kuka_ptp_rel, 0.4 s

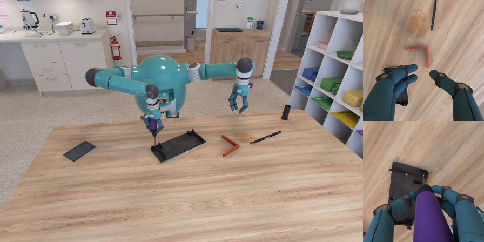R joints 132 52 -92 99 112 -81 -153, 481 -57 904, -6 0 -100, -71 -70 5, 24, tips 0 -19 143, 12 24 146, -12 21 146. L joints 112 86 -57 87 -79 111 54, 521 379 1023, 0 0 -100, 91 41 0, 24, tips 0 21 145, 12 -20 147, -12 -20 147. Torso joints 369. Base. Camera 1442 -44 1586, -83 12 -55, 14 99 0

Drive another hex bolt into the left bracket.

R: GRIP(8.6)
L: GRIP(24.0)
